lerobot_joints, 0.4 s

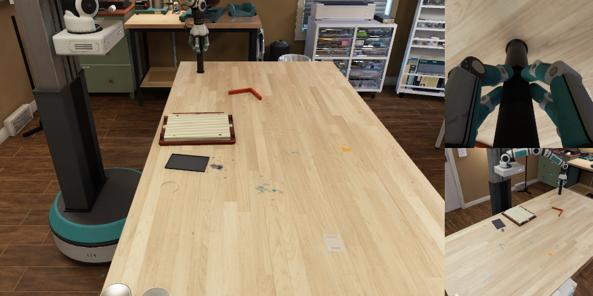R joints -52 70 51 -1 58 48, 500 567 895, 2 0 -100, 100 9 2, 26, tips 0 -24 146, 19 -8 146, 12 14 147, -11 17 146, -23 -5 146. Torso joints 776. Base. Camera 686 -1567 1505, -2 86 -52, 100 3 0
{"j1.pos": -52.4, "j2.pos": 70.3, "j3.pos": 51.0, "j4.pos": -0.6, "j5.pos": 57.8, "j6.pos": 47.9, "grip.pos": 16, "thumb_x.pos": 0.0, "thumb_y.pos": -24.4, "thumb_z.pos": 145.9, "index_x.pos": 19.3, "index_y.pos": -8.0, "index_z.pos": 146.3, "middle_x.pos": 11.7, "middle_y.pos": 13.9, "middle_z.pos": 146.5, "ring_x.pos": -10.9, "ring_y.pos": 16.9, "ring_z.pos": 146.2, "little_x.pos": -23.4, "little_y.pos": -5.4, "little_z.pos": 146.5, "t1.pos": 776.3, "forward.pos": 0.0, "left.pos": 0.0, "turn_left.pos": 0.0}

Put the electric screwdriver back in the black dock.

{"j1.pos": -52.5, "j2.pos": 70.5, "j3.pos": 50.9, "j4.pos": -0.4, "j5.pos": 57.7, "j6.pos": 47.9, "grip.pos": 19, "thumb_x.pos": 0.0, "thumb_y.pos": -27.2, "thumb_z.pos": 144.9, "index_x.pos": 21.7, "index_y.pos": -8.7, "index_z.pos": 145.4, "middle_x.pos": 13.5, "middle_y.pos": 16.0, "middle_z.pos": 145.8, "ring_x.pos": -11.9, "ring_y.pos": 18.4, "ring_z.pos": 145.5, "little_x.pos": -25.2, "little_y.pos": -6.0, "little_z.pos": 145.6, "t1.pos": 776.2, "forward.pos": 0.0, "left.pos": 0.0, "turn_left.pos": 0.0}
